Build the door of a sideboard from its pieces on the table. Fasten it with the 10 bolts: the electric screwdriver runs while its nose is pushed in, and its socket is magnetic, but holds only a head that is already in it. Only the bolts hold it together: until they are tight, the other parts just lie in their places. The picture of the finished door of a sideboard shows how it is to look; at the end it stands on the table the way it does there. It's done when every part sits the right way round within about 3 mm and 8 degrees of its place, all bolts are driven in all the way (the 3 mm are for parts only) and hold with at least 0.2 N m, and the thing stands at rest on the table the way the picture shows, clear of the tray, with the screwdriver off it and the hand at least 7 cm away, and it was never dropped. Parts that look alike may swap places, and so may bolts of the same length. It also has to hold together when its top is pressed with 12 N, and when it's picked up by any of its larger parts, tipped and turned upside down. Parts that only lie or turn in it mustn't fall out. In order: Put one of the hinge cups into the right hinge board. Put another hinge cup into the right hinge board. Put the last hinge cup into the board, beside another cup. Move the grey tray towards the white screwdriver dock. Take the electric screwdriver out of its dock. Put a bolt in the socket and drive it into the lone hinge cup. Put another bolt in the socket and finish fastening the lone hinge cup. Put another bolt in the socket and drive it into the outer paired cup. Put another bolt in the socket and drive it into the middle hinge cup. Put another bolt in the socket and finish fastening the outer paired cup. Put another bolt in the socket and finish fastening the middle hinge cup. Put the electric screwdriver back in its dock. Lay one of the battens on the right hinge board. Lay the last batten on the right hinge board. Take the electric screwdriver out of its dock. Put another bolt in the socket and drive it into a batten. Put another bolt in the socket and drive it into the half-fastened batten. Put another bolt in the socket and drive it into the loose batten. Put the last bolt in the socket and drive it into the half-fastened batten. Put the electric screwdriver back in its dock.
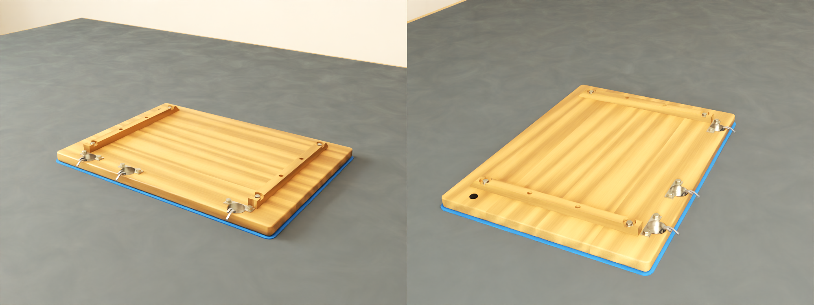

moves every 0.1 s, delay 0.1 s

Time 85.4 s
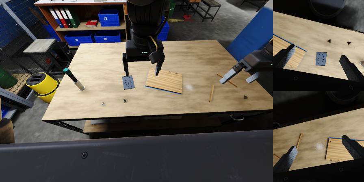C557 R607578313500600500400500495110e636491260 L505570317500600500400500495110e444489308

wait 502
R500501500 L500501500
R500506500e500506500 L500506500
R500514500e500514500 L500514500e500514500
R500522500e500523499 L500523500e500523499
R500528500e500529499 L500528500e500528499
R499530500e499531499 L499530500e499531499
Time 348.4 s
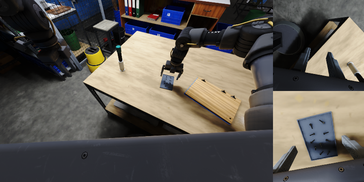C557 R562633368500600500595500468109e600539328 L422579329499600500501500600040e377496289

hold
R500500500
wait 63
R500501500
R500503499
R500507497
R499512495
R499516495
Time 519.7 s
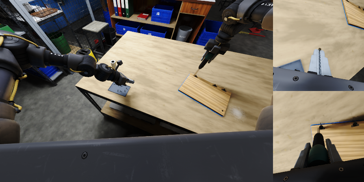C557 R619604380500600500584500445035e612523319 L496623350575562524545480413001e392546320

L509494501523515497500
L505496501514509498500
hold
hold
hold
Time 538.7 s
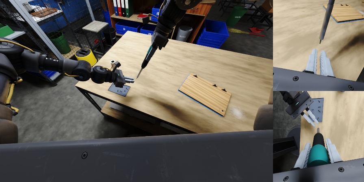C557 R514579355462592488510517598035e589503320 L494618349581553525530500405009e386548317

R500499499
hold
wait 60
B500500499
R501499500 L501500499 B500500497
R503499499 L503500499500501500500 B500500494
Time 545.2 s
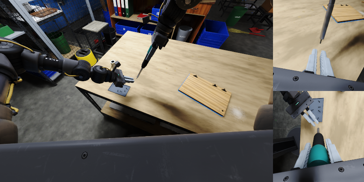C557 R514579355462592488510517598035e589503320 L494618349581553525530500405009e386548317

R505499499500501500500 L505500500 B500500491
R507499499 L506499500500501500500 B500500489
R507498499500501500500 L506499500500501500500 B500500488
R505498499500501500500 L505500499 B500500486
R503499499 L503500500500501500500 B500500485
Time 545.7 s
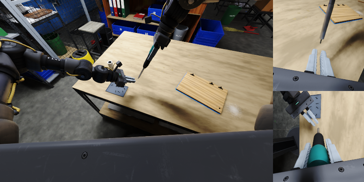C557 R517579355462592489511517598035e591503319 L496618349581553524528500404009e388548318

R503499499500501500500 L503500500 B500500483
R504499499 L503499500500501500500 B500500483
L503500499 B500500482
R502499499 B500500483
B500500482
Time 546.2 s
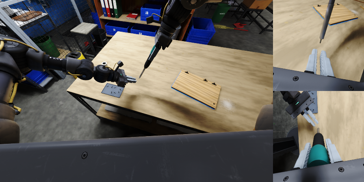C557 R518579355462592489512517598035e592503319 L498618348581553523527500404009e389548318

B500500483
R499499500 L499499500 B500500484
R498499500 L498499500 B500500486
R497499500 L497499500 B500500488
R496499500 L496500500501499500500 B500500490
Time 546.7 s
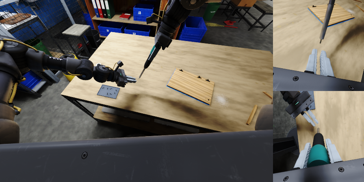C557 R518579355462592489512517598035e592503320 L497618349581553523527500404009e388548318

R496499500500499500500 L496500500 B500500492
R496499500 L496500499500499500500 B500500494
R496498500500499500500 L496500499 B500500496
R495498500500499500500 L495500499500499500500
R495498500 L495500499500499500500
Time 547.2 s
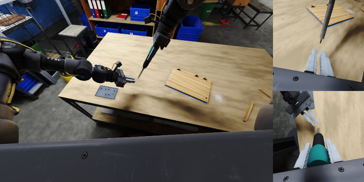C557 R515579355463592489511517598035e590503320 L495618349581553525529500404009e387548317

R495499500500499501500 L496499499500499500500
L497499500
R499499500 L499500500
hold
hold
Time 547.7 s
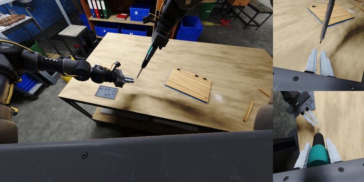C557 R514579355462592488510517598035e589504320 L494618349581553525530500405009e386548317

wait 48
L500500500500500500503
R505499500499502499500 L498500499497498501503
R511500501498505499500 L495501498492495501503
R523501502497511497500 L489502496484489502496
R535502503495516495500 L484505494476483504500
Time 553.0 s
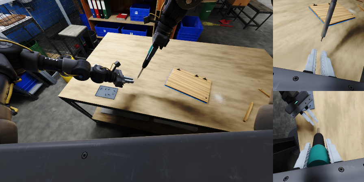C557 R516579355463592488513518598035e590504320 L493619348579555525533496406012e386547316

R547502504494521494500 L478506492469476506500
R553503505493524493500 L475506491465471507500e504473500
R557505505493526492500 L471507490463466508500
R557504505493526492500 L471508489464463509500
R557504505493527492500 L470510489466461510500
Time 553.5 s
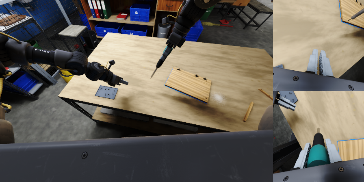C557 R542581358470595491553524581035e605505314 L480622344561577521573456448006e386535316

R557504506494527493500 L470510489468459511500e516478505
R558505506494527493500 L471511489471457512500
R558504506495527493500 L471511490474456513500
R558504506496528492500e515501489 L471513489478454514500
R556504506496528493500 L471513490481453515500e525490509
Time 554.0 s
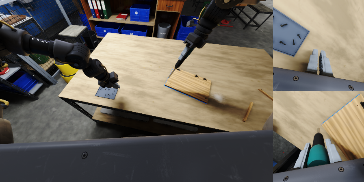C557 R570584361478597494586523545035e615507309 L465628339532594511588466534006e393528318

R557504505496528493500 L473514489484455515500
R557504506497527493500 L475513491487459515500
R558504506498528493500 L480514492491467513500
R557503506498528493500 L485512494494476510500
R557503506498528494500 L491510496497486506500
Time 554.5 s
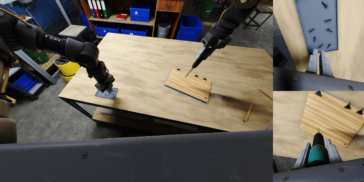C557 R596587363486599496599514503035e620509306 L454634335505600502552495585006e402528322

R557504506499528494500 L496507498499493503500
R556505506500528494500 L499505499
R555504506500528494500
R551505505500526494500
R545507505501522495500
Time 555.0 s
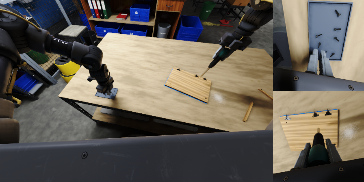C557 R625589366494600499589504455035e623513306 L452637334500600500540500592006e404530323

R533510505501516496500
R522511503501511497500
R511510502
R504508500500502499500
R499505500
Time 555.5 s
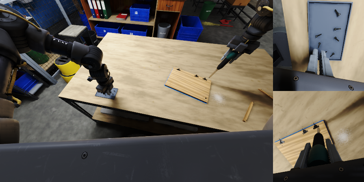C557 R640595368500600500575500433035e623519308 L452637334500600500540500592006e404530323

R499503500
R499501500
hold
hold
hold
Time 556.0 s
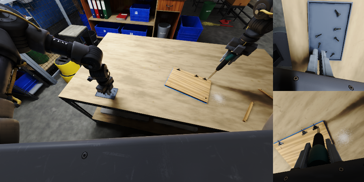C557 R641597368500600500574500433035e624520309 L452637334500600500540500592006e404530323

hold
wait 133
R500500500 L499502500
R500502501 L498505500
R499505501 L498508500
R499507501 L498509500
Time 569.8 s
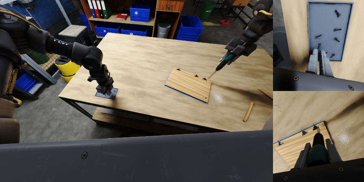C557 R641598368500600500575500433035e624521309 L451639334500600500540500592006e404532323

R500507500 L498510500e497512501
R500505499e501500499 L499509500
R499503499 L500508500e496513500
R499501500 L500506499
R500502500 L499505499
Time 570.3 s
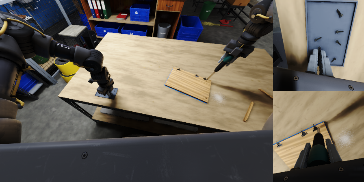C557 R641599369501600500574500433035e624521309 L451642334500600500540500592006e403536324

R500502500 L500503501
hold
hold
hold
hold
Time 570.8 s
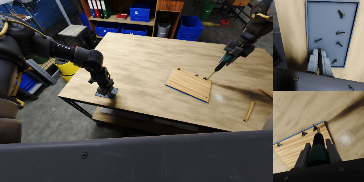C557 R641599369500600500574500433035e624521309 L451642335500600500540500592006e403536324

hold
hold
hold
hold
hold
hold
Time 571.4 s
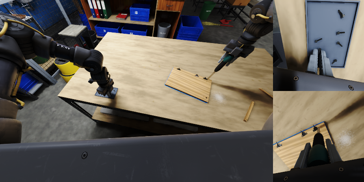C557 R641600368500600500574500433035e624521309 L451642334500600500540500592006e403536324

hold
hold
hold
hold
hold
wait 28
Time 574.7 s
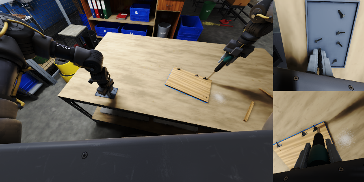C557 R641600368500600500574500433035e624521309 L451642334500600500540500592006e403536324

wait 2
R500498500 L500502500500500500494
R500497500
R500496500
R499496500
R499496500
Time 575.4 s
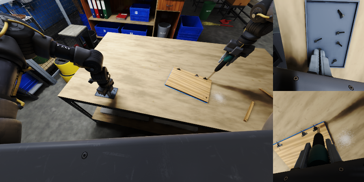C557 R641600368500600500574500433035e624521309 L451642334500600500540500592002e403536324

hold
hold
R499500500
R499501499
R500502499
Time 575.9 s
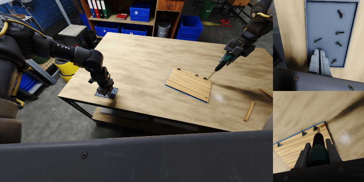C557 R640599369500600500574500433035e623521309 L451642335500600500540500592002e403536324

R500501500
hold
R499499500
hold
hold
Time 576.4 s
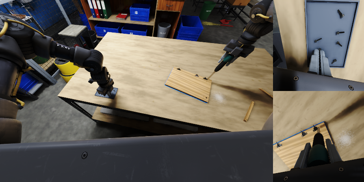C557 R640600368500600500574500433035e624521309 L451642335500600500540500592002e403536324

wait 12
R500500500 L500500499
R500501500 L500498499
R499502500 L500495499
R499502499 L500491500
R499503499 L501488501501504498500
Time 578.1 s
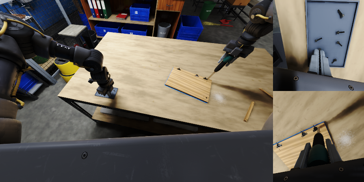C557 R640601368500600500574500433035e624522309 L451642334500600500540500592002e403536323

R500504499 L503488502502510496500
R500505500 L507488504504520492500
R500506500 L512488506507529489500
L515488508511539487500e475497489
L518488509514545485500
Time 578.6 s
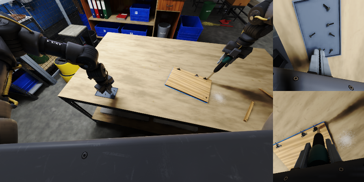C557 R640602369501600500574500433035e624522309 L454636336510599504561491578002e397533321

L519487511518548485500
R501504500 L519487510521548485500
L519486511525546487500e472510484
L519487511528544487500
L519487512532543488500
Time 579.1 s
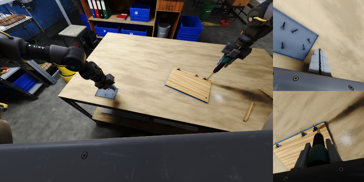C557 R640602369501600500574499433035e625523309 L463630341541590514591458504002e384536314

L519488512534542489500e480518488
L519489512537539491500
L520489511539536491500
L518490510537531492500
L515491508533525493500
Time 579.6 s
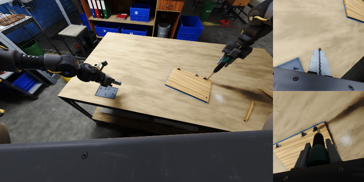C557 R640602369501600500574500433035e624523309 L473623346569569523557468424002e375544309

L510493506525517495500
L507495504517511497500e499507499
L504498502509506499500
hold
hold
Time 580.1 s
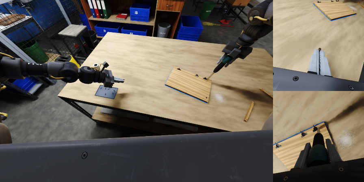C557 R640602369501600500574500433035e624523309 L477620349581554526530500405002e373550307

hold
L500500500
hold
hold
hold
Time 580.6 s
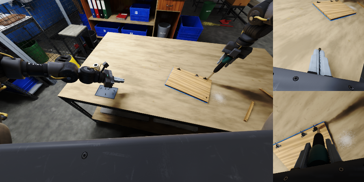C557 R640602369501600500574500433035e624523309 L477620349581554525530500405002e373550307

hold
hold
R501503500
R501504500
hold
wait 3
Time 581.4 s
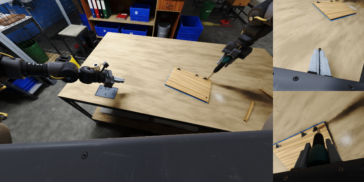C557 R640602369501600500574500433035e625523309 L477620349580554525530500405002e373550307

R501504500
hold
hold
R501504500
hold
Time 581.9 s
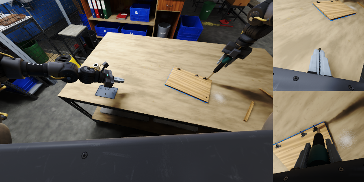C557 R640602369501600500574500433035e625523309 L477620349580554525530500405002e373550308

hold
R501504500
hold
hold
R501504500
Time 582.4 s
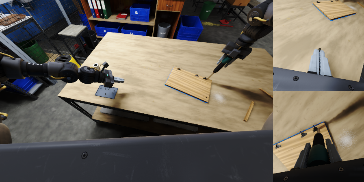C557 R640603369501600500574500433035e625523309 L477620349580554525530500405002e373550308

hold
R500505500
hold
hold
hold
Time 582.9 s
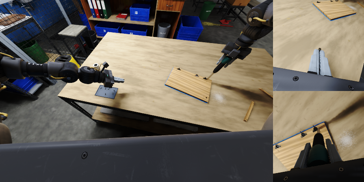C557 R640603369501600500574499433035e625523309 L477620349580554525530500405002e373550308

hold
hold
hold
hold
hold
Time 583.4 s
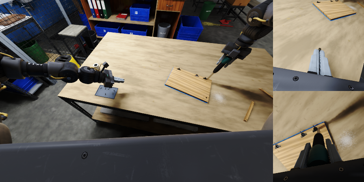C557 R640603369501600500575499433035e625523309 L477620349580554525530500405002e373550308

hold
hold
hold
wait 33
R501503500
R501501500
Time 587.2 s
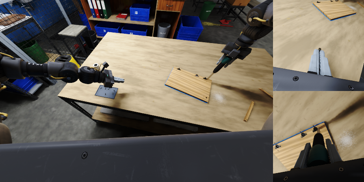C557 R640603369501600500574499433035e625523309 L477620349580554525530500405002e373550308

R501499500
R501497500
R501495500
R500492500
R499488499
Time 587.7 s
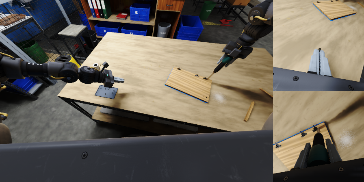C557 R640602368500600500574500433035e624522309 L477620349580554525530500405002e372550307

R493486499501499500500
R486487498500498501500
R475487498499496502500
R464486497499494503500
R452486496499492504500
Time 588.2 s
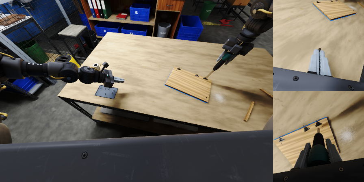C557 R631596368498600499578501437035e624518307 L477620349580554525530500405002e372550307

R446486495499491505500
R443488494499491505500e495488499
R443490494499491505500e492484499
R442490494499490505500
R442489494499490505500
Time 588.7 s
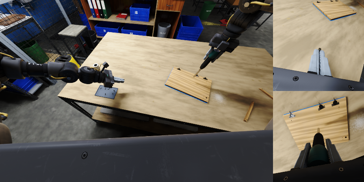C557 R604590365491600497587507450035e621512307 L477620349580554525530500405002e373550307

R442489494500491505500
R442489494500491506500e487492506
R443490494500490506500
R443489494500490505500
R442489494500491505500
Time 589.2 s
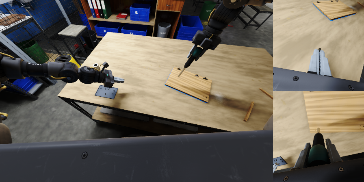C557 R575585362483598495593514465035e614508310 L477620349580554525530500405002e373550307

R442489494500491506500
R442489494500491506500
R443488494500491505500e476494511
R443488495501491505500
R442488495501490506500
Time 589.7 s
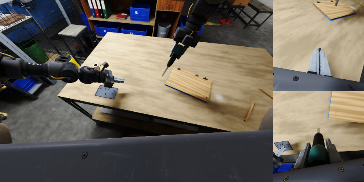C557 R546580360476597493595522480035e603506316 L477620349580554525530500405002e373550307

R443489494501491506500
R444488494501491506500
R444488494502491506500
R444489494502491506500
R444490494502492505500
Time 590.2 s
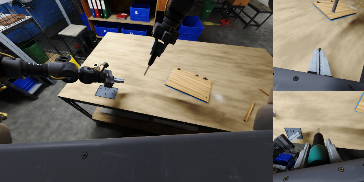C557 R518575357468594490595532496035e588506322 L477620349580554525530500405002e373550307

R448491495501492505500
R455495496501493505500
R465499496501495504500
R477503497501497502500
R487504498
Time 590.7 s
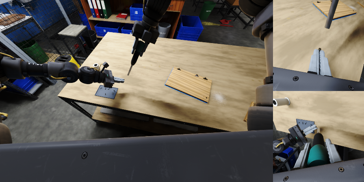C557 R497574355463592488592538507035e575507325 L477620349580554525530500405002e373550307

R494505499
R498503499500500501500
hold
hold
hold
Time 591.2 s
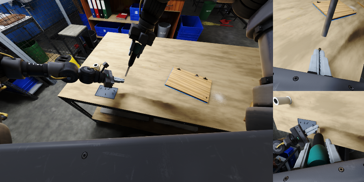C557 R495575355462592488592538507035e574508326 L477620349580554525530500405002e373550307

hold
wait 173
R500500499
R498503499
R496507499
R494511498
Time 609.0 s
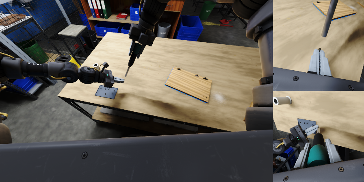C557 R495576355463592488592538507035e574509326 L477620349580554525530500405002e373550307

R494513497
R495512497
R496508498
R498505498
R499503499
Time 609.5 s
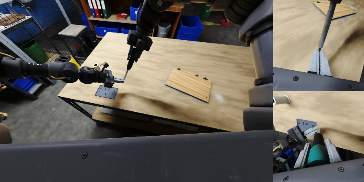C557 R492582354462592488592538507035e572513328 L477620349580554525530500405002e373550307

R499501499
hold
R500500499
hold
hold
